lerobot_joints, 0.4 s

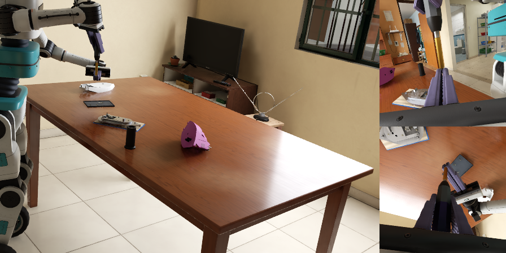R joints 100 -3 -85 97 -103 78 -121, 405 174 318, 33 32 -89, -69 72 0, 29. L joints 16 43 -24 74 136 -90 78, 399 175 174, -9 -100 -1, -100 9 0, 3. Torso joints 409. Base. Camera 335 -2084 726, 24 92 -32, 97 -21 12
{"right_j1.pos": 100.0, "right_j2.pos": -2.5, "right_j3.pos": -85.3, "right_j4.pos": 97.2, "right_j5.pos": -103.0, "right_j6.pos": 78.0, "right_j7.pos": -121.4, "right_grip.pos": 23, "left_j1.pos": 15.9, "left_j2.pos": 42.7, "left_j3.pos": -23.9, "left_j4.pos": 73.7, "left_j5.pos": 136.2, "left_j6.pos": -89.5, "left_j7.pos": 78.0, "left_grip.pos": 2, "t1.pos": 408.5, "forward.pos": 0.0, "left.pos": 0.0, "turn_left.pos": 0.0}

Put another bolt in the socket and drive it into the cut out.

{"right_j1.pos": 99.8, "right_j2.pos": -2.5, "right_j3.pos": -85.5, "right_j4.pos": 97.3, "right_j5.pos": -103.1, "right_j6.pos": 77.8, "right_j7.pos": -121.3, "right_grip.pos": 15, "left_j1.pos": 15.8, "left_j2.pos": 42.6, "left_j3.pos": -23.7, "left_j4.pos": 73.6, "left_j5.pos": 136.5, "left_j6.pos": -89.7, "left_j7.pos": 77.7, "left_grip.pos": 4, "t1.pos": 408.6, "forward.pos": -0.1, "left.pos": 0.0, "turn_left.pos": 0.0}
